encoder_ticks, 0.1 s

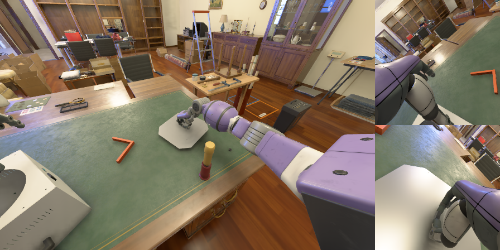R joints 75 38 -41 59 60 -50 -18, 660 -314 27, 4 -5 -100, 93 36 2, 5, tips 18 32 107, 18 60 108, 7 45 63, -10 43 56. L joints 88 55 -37 121 53 -86 38, 544 215 312, 21 0 -98, -96 17 -20, 72, tips 16 12 123, 15 -106 124, 6 -43 74, -10 -40 66. Torso joints 407. Base. Head -31 41. Camera 167 -43 535, 65 -39 -66, -51 -86 0
2902,2480,1581,2721,2734,1477,1845,5,18,32,107,18,60,108,7,45,63,-10,43,56,3046,2676,1624,3424,2656,1073,2477,72,16,12,123,15,-106,124,6,-43,74,-10,-40,66,407,0,0,2048,1695,2516

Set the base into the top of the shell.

2921,2487,1579,2741,2727,1437,1866,0,19,48,98,22,43,98,7,45,63,-10,43,56,3045,2677,1625,3424,2656,1074,2478,72,15,12,123,15,-106,124,6,-44,74,-10,-40,66,407,0,0,2048,1695,2516
